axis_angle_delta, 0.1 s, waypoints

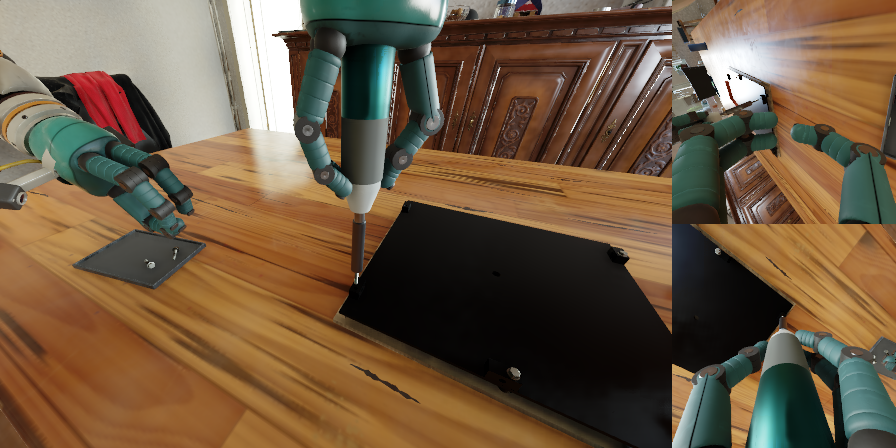R 388 -41 928, 0 2 -100, -13 99 2, 23, tips 0 -22 145, 12 19 146, -12 18 146. L 431 150 855, -24 -76 -61, 45 47 -76, 12, tips 0 15 129, 12 -14 131, -12 -14 130. Base. Camera 194 -6 1002, 84 -6 -54, -7 -100 0

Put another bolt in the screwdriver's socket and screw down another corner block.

right position: 0.0 0.0 0.1; rotation: -0.09 -0.14 -0.99 0.3; gripper: 1.0; thumb: 0.0 2.4 -1.1; index: 0.0 -2.0 -0.8; middle: 0.0 -1.6 -0.6
left position: 0.7 1.8 -0.5; rotation: -0.02 -0.76 -0.65 39.2; thumb: 0.0 0.1 0.0; index: 0.0 -0.1 0.0; middle: 0.0 0.0 0.0
base: 0.0 0.0 0.0
